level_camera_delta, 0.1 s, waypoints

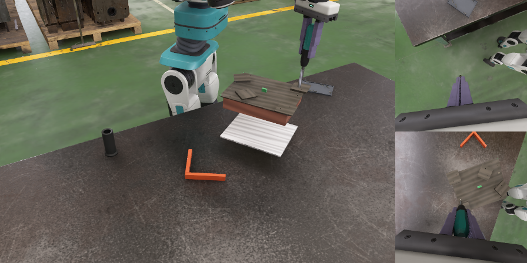R 354 460 1059, -1 100 0, -55 -1 84, 27. L 507 538 1798, 0 100 1, -96 1 -28, 2. Base. Camera 802, 0 59 81, 100 0 0

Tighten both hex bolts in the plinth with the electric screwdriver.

R506511498499515499473 L500500500500500500498 B500500500
